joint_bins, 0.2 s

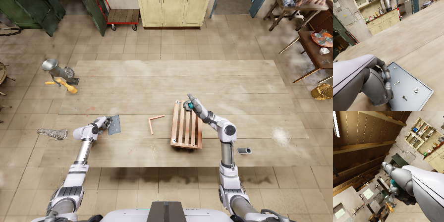R joints -6 12 125 98 -53 13, 417 -59 391, -14 99 4, 94 12 32, 0, tips 69 94 80, 21 32 68, 5 29 61, -10 28 58, -27 39 71. L joints -6 32 85 50 -44 -9, 434 437 23, 0 -21 -98, -100 3 0, 0, tips 15 -35 108, 22 -58 109, 5 -43 74, -11 -40 66, -27 -38 59. Torso joints 702. Base. Head 0 69. Camera 216 0 869, 36 0 -93, 0 -100 0

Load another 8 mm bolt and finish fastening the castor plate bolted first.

128 128 128 128 128 128 1 128 128 128 128 128 128 128 128 128 128 128 128 128 128 128 129 125 126 126 129 126 0 128 128 128 128 128 128 128 128 128 128 128 128 128 128 128 128 128 128 128 128 128
